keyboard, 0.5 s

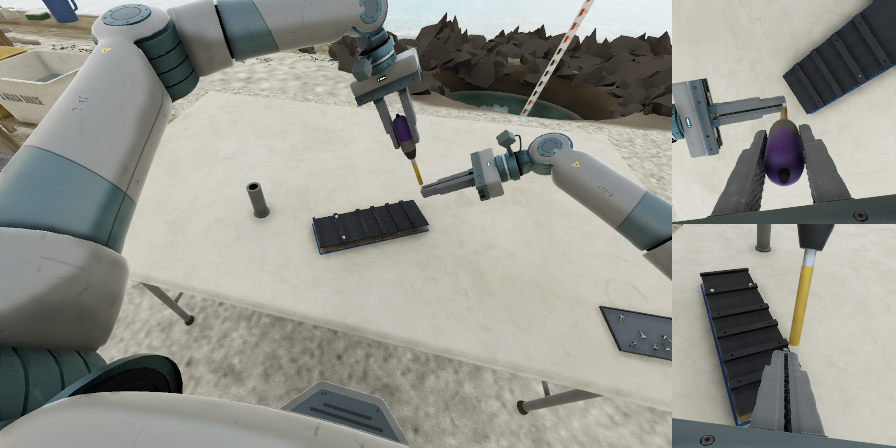R 240 471 505, -80 58 19, 23 0 97, 2. L 161 333 530, 46 88 -11, -86 47 20, 33. Base. Head 14 50. Camera 1336, 0 77 64, 100 0 0

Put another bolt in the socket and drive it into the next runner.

R> r7 w5 j2 L> x33
